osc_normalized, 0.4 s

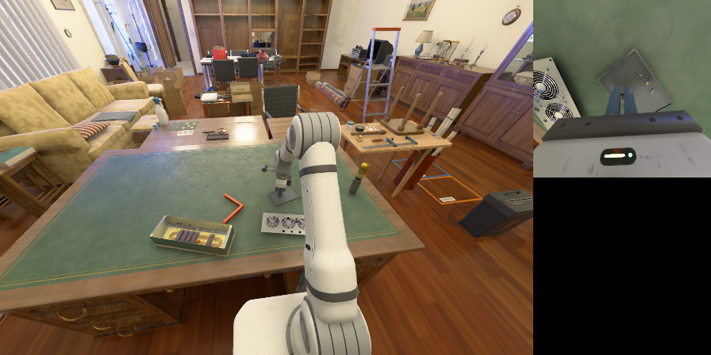R 619 -5 42, -3 3 -100, 96 -29 -4, 6. Base. Camera 7 140 709, 74 -9 -66, -12 -99 0

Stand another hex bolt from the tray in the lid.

[-0.228, -0.403, 0.107, 0.488, 0.003, 0.115, 0.93, 0.000, 0.000, 0.000]
